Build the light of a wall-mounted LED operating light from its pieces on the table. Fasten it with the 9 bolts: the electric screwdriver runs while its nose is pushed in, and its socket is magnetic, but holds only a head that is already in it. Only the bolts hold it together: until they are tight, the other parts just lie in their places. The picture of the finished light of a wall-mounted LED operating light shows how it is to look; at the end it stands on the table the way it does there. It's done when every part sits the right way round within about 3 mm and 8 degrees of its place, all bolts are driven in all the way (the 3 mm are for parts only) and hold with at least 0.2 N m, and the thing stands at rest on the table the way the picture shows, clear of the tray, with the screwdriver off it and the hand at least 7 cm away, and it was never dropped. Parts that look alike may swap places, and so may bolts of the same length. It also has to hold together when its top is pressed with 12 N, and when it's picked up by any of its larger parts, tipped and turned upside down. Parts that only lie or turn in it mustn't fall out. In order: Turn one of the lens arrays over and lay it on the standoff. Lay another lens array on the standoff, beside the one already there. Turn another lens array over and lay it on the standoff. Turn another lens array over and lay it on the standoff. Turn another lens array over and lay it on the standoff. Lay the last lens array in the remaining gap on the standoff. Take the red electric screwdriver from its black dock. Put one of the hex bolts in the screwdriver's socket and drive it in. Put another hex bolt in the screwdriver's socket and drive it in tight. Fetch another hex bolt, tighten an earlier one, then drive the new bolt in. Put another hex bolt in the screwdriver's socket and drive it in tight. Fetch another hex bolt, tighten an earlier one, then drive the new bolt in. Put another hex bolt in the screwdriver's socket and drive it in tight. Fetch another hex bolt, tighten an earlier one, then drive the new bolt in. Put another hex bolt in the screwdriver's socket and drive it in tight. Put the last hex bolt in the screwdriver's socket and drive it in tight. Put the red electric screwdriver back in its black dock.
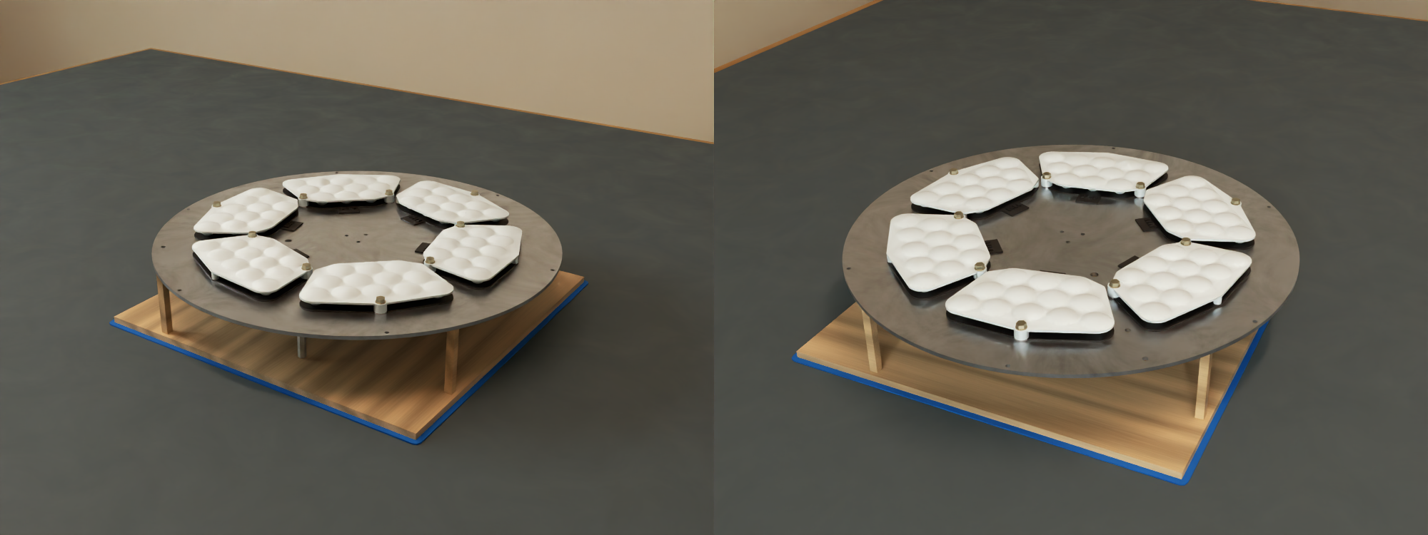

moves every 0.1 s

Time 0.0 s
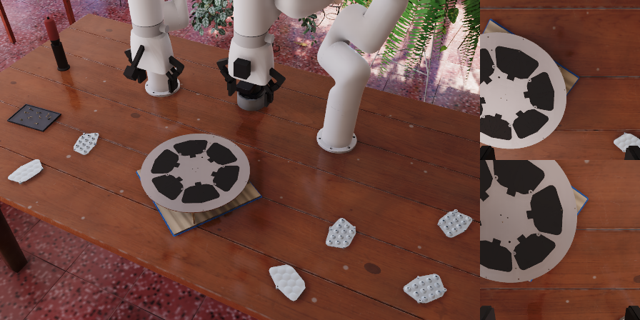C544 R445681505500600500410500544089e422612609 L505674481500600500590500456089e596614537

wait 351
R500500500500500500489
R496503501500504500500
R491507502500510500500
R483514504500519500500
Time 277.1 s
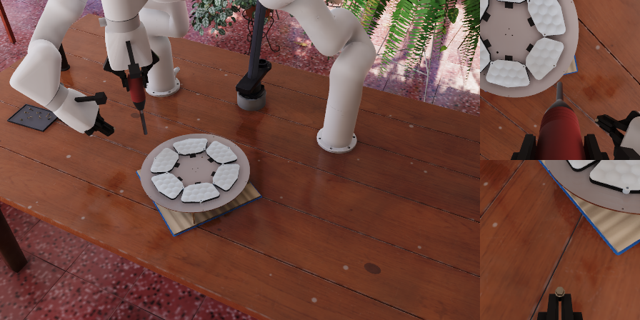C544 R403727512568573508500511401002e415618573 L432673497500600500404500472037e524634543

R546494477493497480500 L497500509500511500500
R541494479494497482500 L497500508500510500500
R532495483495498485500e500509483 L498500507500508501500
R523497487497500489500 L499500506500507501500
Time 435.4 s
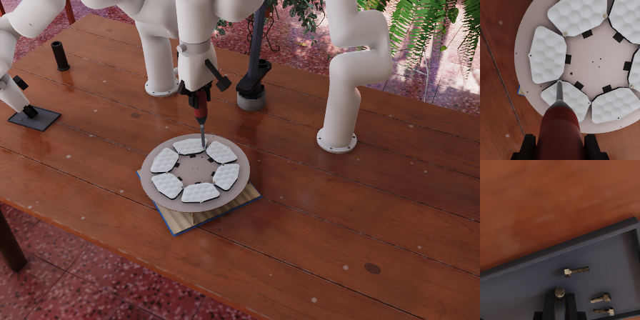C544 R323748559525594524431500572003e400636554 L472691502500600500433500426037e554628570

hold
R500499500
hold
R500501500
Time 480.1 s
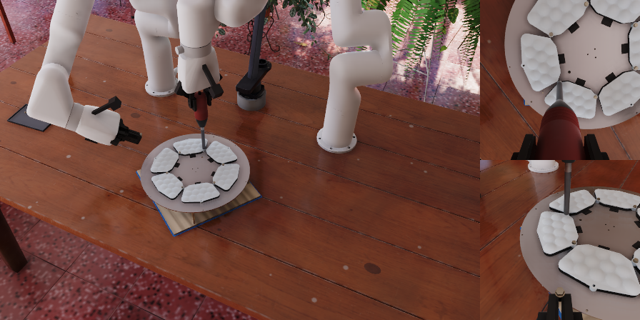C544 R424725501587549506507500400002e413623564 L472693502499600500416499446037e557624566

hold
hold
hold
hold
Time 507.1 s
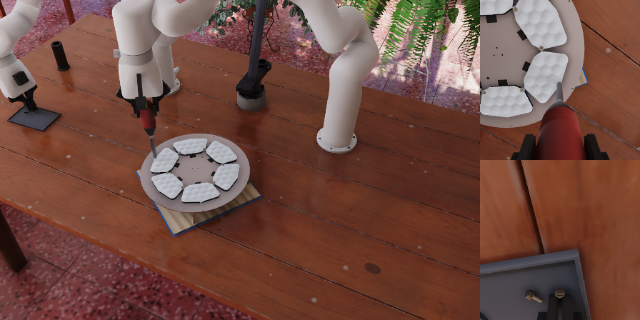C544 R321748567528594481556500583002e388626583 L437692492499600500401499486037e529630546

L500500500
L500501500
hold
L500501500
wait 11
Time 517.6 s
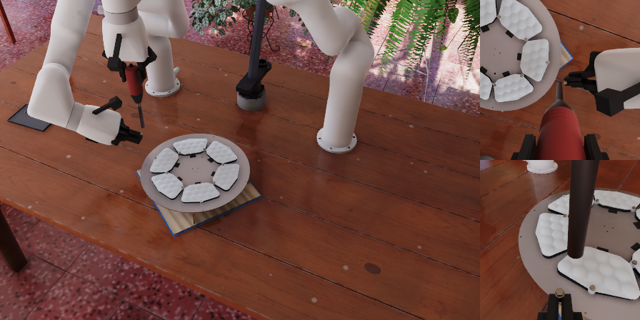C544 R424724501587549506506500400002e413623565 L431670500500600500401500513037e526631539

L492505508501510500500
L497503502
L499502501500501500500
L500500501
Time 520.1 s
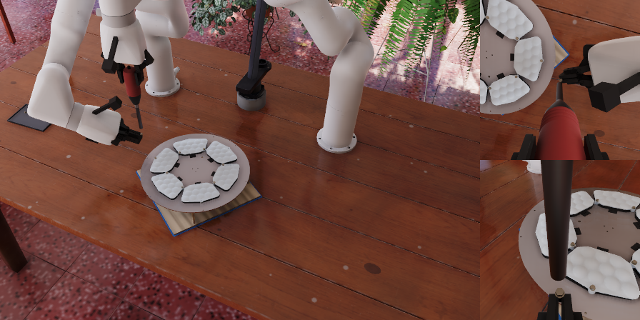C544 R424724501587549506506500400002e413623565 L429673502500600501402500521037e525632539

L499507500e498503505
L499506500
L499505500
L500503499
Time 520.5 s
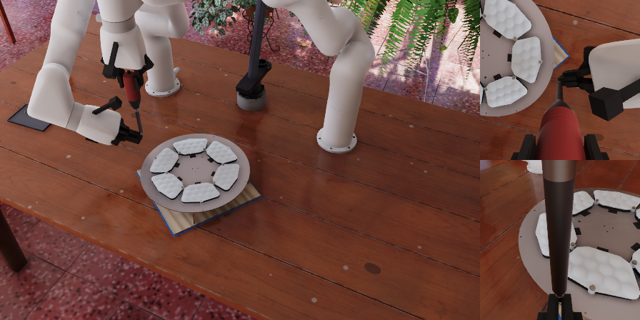C544 R424724501587549506506500400002e413623565 L428676502500600501402500520037e524633541

hold
L500500501
L500500500
hold
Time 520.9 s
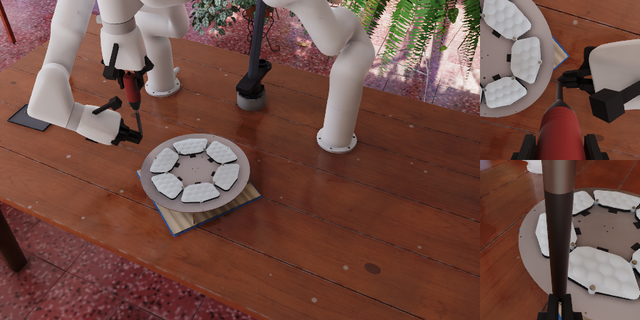C544 R424724501587549506506500400002e413623565 L428677502500600501402500519037e525633541

L501500499
L500500499
L500501499
L500501500
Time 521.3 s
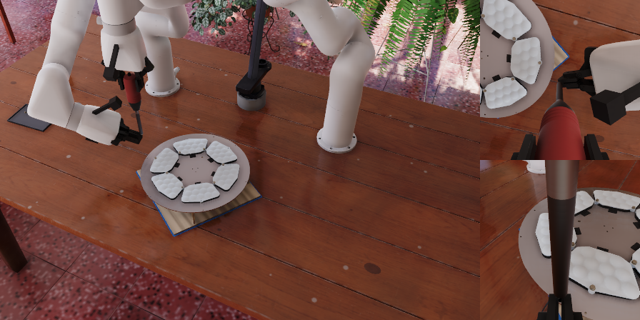C544 R424724501587549506506500400002e413623565 L428678501500600501402500520037e525633541

L500501501
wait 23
R500500500500500500514
R500500500500500500505
hold
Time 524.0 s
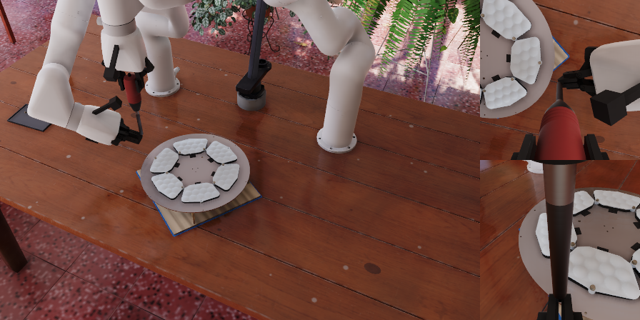C544 R424724501587549506506500400002e413623565 L428678502500600500402500519037e525633542

hold
hold
hold
hold
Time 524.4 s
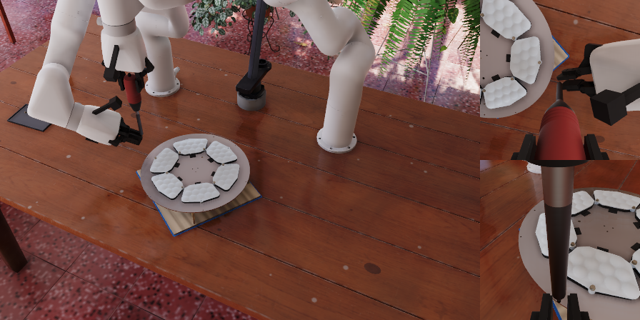C544 R424724501587549506506500400011e413623564 L428679502500600501402500520037e525633542

hold
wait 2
R497500500 L503498499
R490500500 L509497497
R479501503496498501500 L516496491
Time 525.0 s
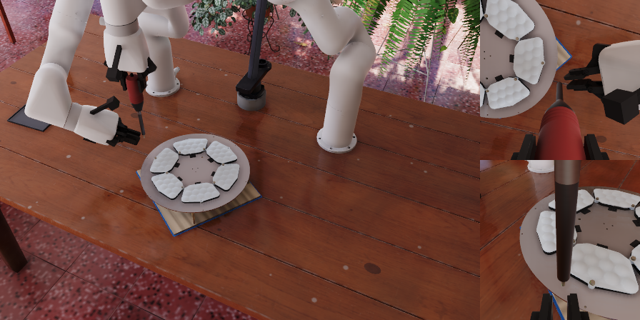C544 R421724501587549506507499400011e413624564 L431678501500600500402499520037e526632542

R467503510486492503500 L525498479
R460505518477486505503 L531502467
R457505524472483506500 L534504461
R458504525471481506500 L533505463e516488496
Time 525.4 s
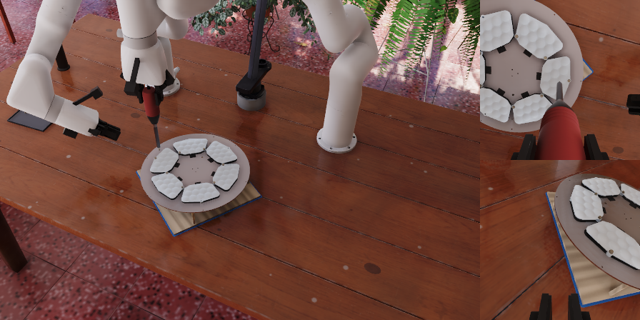C544 R404726509582557505528466410014e409623566 L444679487499600501402499519037e534625541

R459505525472480507497 L533505463
R461506524473479507500 L534505461
R461506525473478507500 L534504459
R459506526473477507500 L533504460e509494491
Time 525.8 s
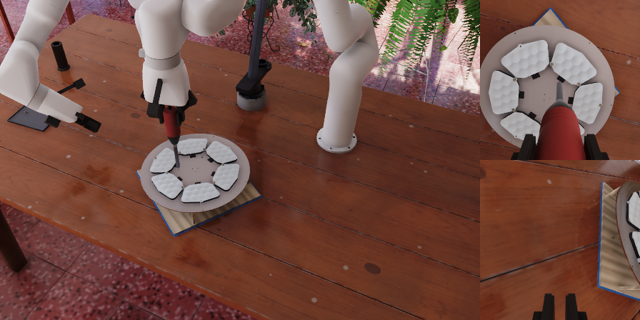C544 R387729520575567504557440444009e406622571 L459682470500600501402499519037e540621538

R461506525474476507500 L531505462
R461506524475476507500 L531508463
R461506525475475507500 L529510465
R460506526476474508500 L521511474
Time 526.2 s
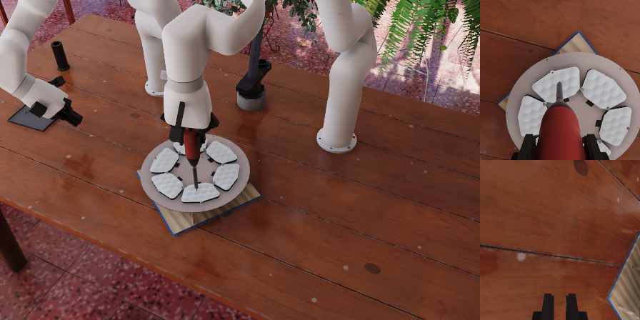C544 R370731531566575502575434493009e402622574 L471686455499600501402499519037e543619534

R461505526477473508500 L512511485
R460504525478473508500 L505509493
R461504525479472508500 L501504498
R461504526479471508500
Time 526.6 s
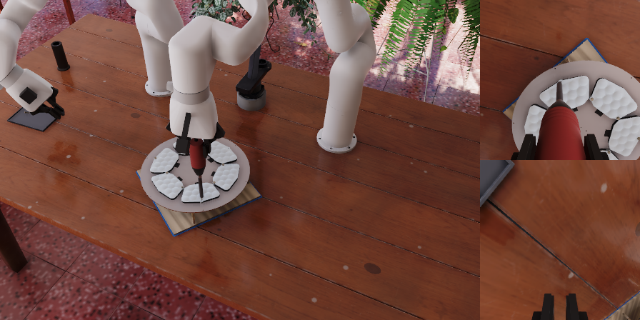C544 R355733540558582502575446538009e399622578 L473689452500600501402500520037e543619533

R461504525480471508500
R463506525481471508500
R462507524482469508500
R462507525483469508500
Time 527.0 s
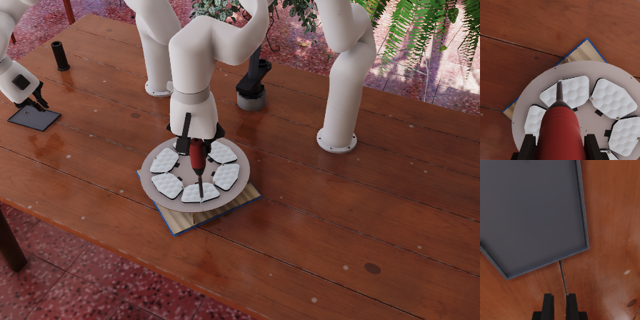C544 R338735551547588500554471579009e394623580 L473689452500600500402500519037e543619533

R464508524484469508500
R464510525485470509500
R467514523488473508500e488507501
R473516517491478506500
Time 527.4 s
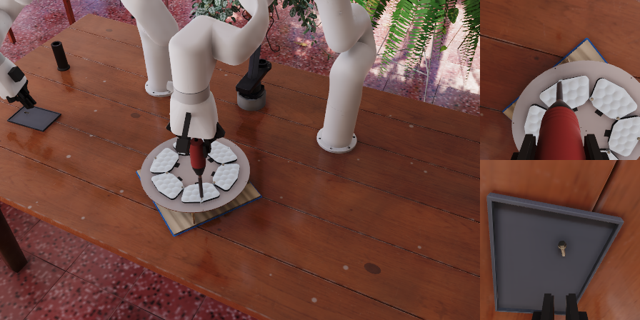C544 R323740562537593499515495599009e389626582 L473689452500600500402500519037e543619533

R485515509495487504500
R494511504
R500506499499499501500
hold
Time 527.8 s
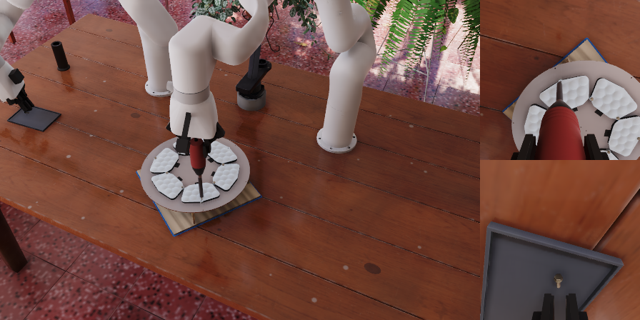C544 R319744564534594498503500600009e386628582 L473689452500600500402500519037e543619533

R500500500500500500500
hold
hold
hold
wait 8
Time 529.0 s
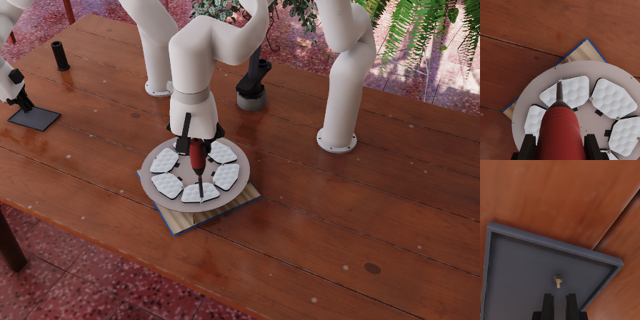C544 R319744564534594499503500600009e386628582 L473689452500600500402500519037e543619533

hold
hold
hold
hold
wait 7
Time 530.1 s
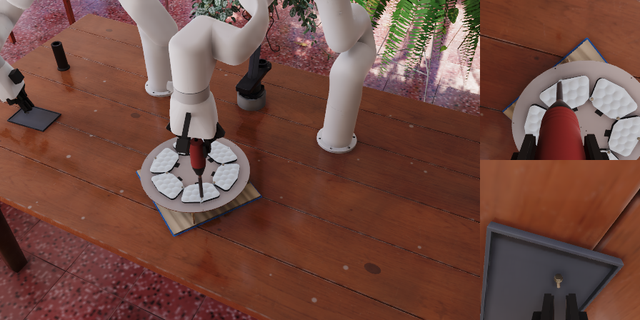C544 R319744564534594499503500600009e386628582 L473689452500600500402500519037e543619533

hold
hold
hold
hold
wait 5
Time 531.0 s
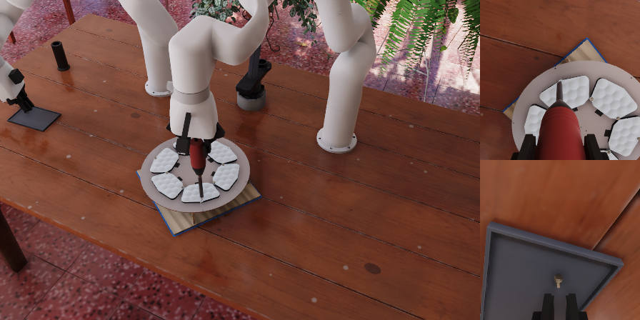C544 R319744564534594499503500600009e386628582 L473689452500600500402500519037e543619533

R500503500 L499500500
R501508499 L498501501
R501509499 L498502502
R500506499
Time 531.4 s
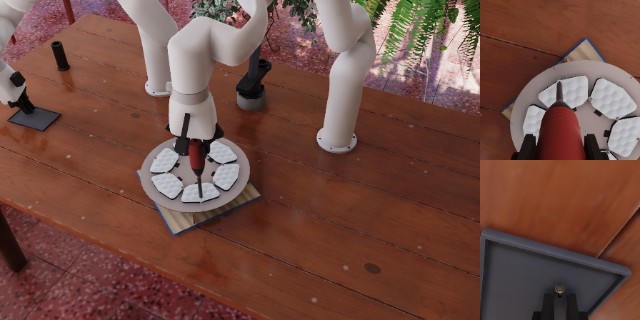C544 R319747564534594499503500600009e385629581 L473690452500600500402500519037e542619533

R499503500 L500501500
R500502500
R500501500
R500502500500500500495 L500500500
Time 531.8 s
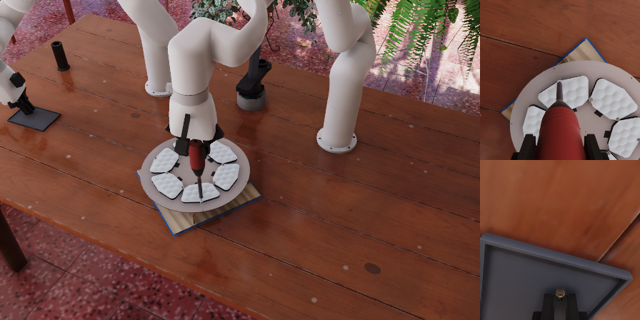C544 R319748564534594499503500600009e384629581 L473690452500600500402500519037e542619533

R500502500500500500495
R500502500500500500495 L500500500
R500502500500500500494
R500499499
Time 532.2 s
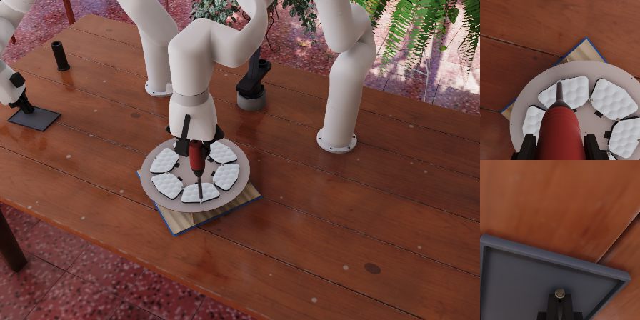C544 R319748564534594499504500600002e384629581 L473691452500600500402500519037e542619533

hold
R501501499
hold
L500500500
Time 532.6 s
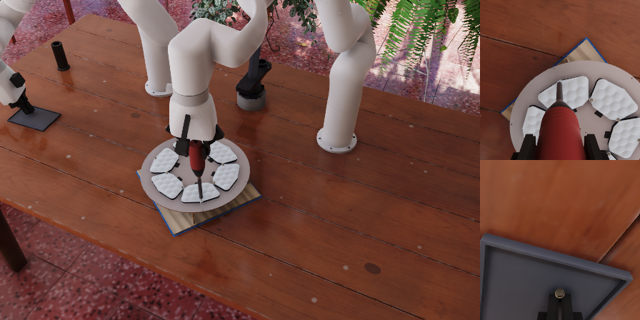C544 R319748564534594499503500600002e385629581 L473691452500600500402500519037e542619533

hold
L500500500
hold
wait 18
L500500501
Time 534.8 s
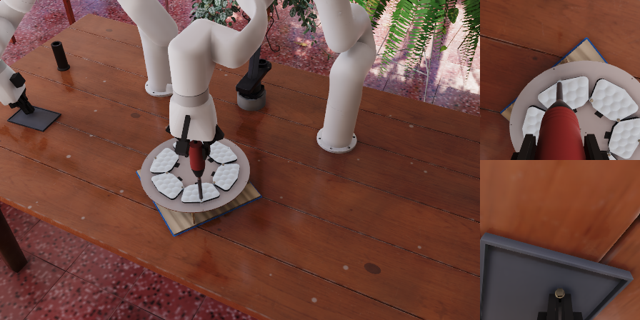C544 R319748564534594499503500600002e385629581 L473691452500600500402500519037e542619533

L500501501e498501503
L500502500
L500502500
R500501500
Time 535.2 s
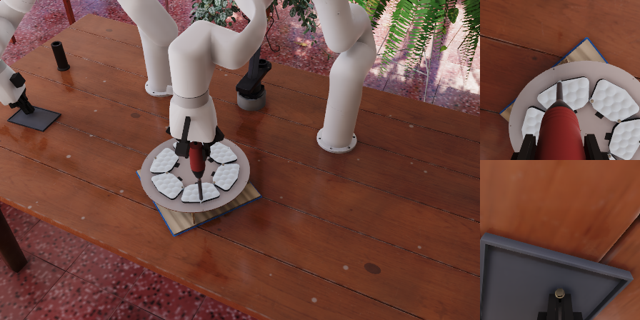C544 R319748564534594499503500600002e385629581 L473692452500600500402500519037e541620533

L500500500
L500500500
hold
L500501500
hold
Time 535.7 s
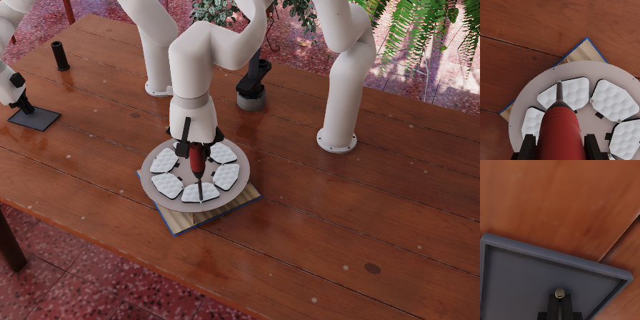C544 R319748564534594499503500600002e385629581 L473693452500600501402500519037e541620533

hold
hold
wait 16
R501495500 L500502500
R502487499501502499500 L500504500
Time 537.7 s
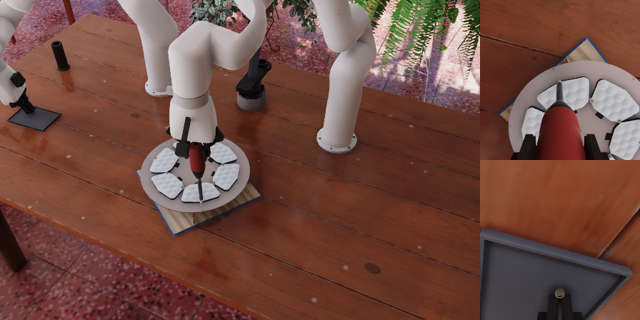C544 R320746564534594499504500600002e385629581 L473693452500600501402500519037e541620533

R510477493504510498500 L500505500
R523473486508519495500 L500506500
R534476479511525493500
R539482476514529492500 L501505500
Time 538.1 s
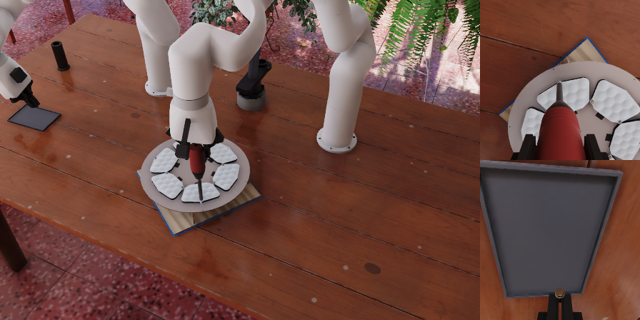C544 R328737558539592499528489595002e392624582 L473693452500600501402500519037e541620533

R541488476516530492500
R541491477516530491500
R541493476517530491500 L500505500
R541494475518529492500
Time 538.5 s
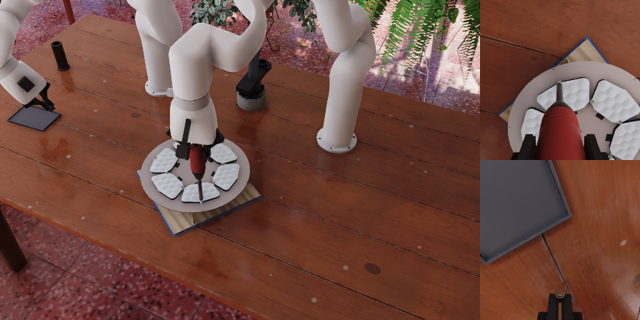C544 R348732547551586501566460563002e398621581 L473694452500600501402499519037e541620533

R542495474519528492500
R541495474519528492500
R543496474521528492500
R540496476521526493500
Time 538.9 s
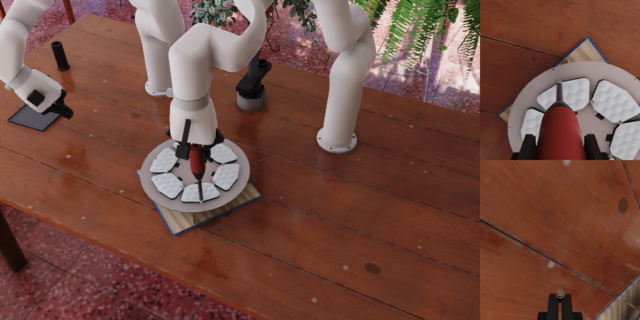C544 R366730535561579503578439517002e403620579 L473694452500600501402500519037e541620533

R541496476522526493500 L500505500
R541497476523526493500
R540495475524525493500
R540495475524525492500
